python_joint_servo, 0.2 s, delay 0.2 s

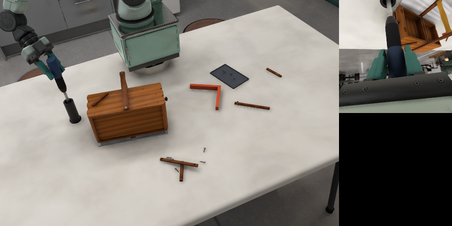R joints 92 38 15 109 39 57 -137, 213 -406 239, 59 35 -72, -50 86 0, 37. Camera 1240 -337 920, -67 22 -70, 39 92 -8
arm.servo_j([1.599, 0.661, 0.264, 1.910, 0.675, 0.989, -2.393])
arm.gripper.move(0.037)

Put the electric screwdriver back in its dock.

arm.servo_j([1.601, 0.693, 0.266, 1.911, 0.680, 0.964, -2.415])
arm.gripper.move(0.028)
